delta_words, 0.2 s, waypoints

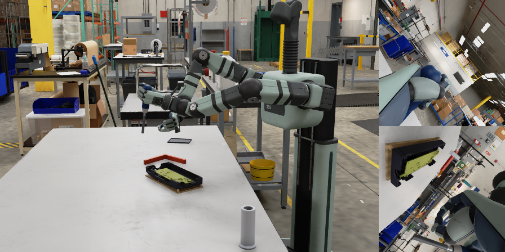R -128 418 1815, -85 24 -47, 49 0 -87, 0, tips 15 32 90, 16 42 92, 5 38 53, -9 36 47. L -204 237 1802, -72 -39 58, 61 5 79, 0, tips 30 -55 85, 17 -29 64, 5 -27 62, -7 -24 58. Base. Camera 589, 0 22 98, 100 1 0

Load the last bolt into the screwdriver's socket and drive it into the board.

R down 10t501510495i502491494m500499502r500500500 L up 1 tipnear 1 tipright 1t498492494i501493479m501490484r498486487 B500500500
